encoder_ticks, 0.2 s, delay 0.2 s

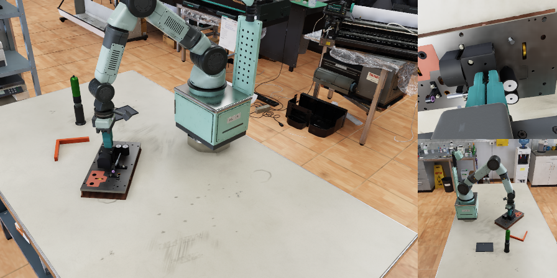R joints 13 44 4 114 -3 22 36, 427 -104 107, 0 3 -100, -69 -72 -2, 6. Camera 1001 1020 933, -59 -60 -54, -74 68 5
2201,2550,2089,3347,2017,2303,2454,6

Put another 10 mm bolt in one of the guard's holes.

2201,2552,2088,3347,2017,2300,2454,5
